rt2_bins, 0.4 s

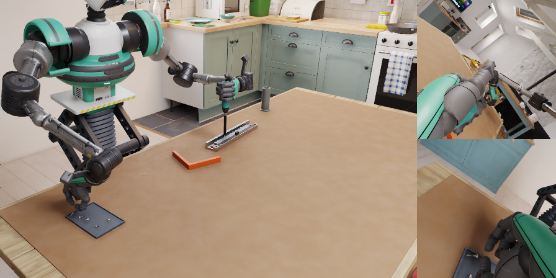R 436 -386 24, -12 -11 -99, -99 0 13, 1, tips 18 35 106, 19 59 108, 7 43 74, -10 40 66, -22 39 59. L 393 247 237, -51 -86 4, -86 51 -2, 0, tips 65 -96 79, 22 -46 82, 5 -44 82, -11 -38 78, -29 -51 78. Base. Camera 1334 -843 658, -60 69 -41, 75 66 1

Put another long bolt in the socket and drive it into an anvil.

0 128 128 128 128 128 128 253 128 128 128 128 128 128 128 128 128 128 128 128 128 128 128 128 129 124 128 128 128 255 128 128 128 128 128 128 128 128 128 128 128 128 128 128 128 128 128 128
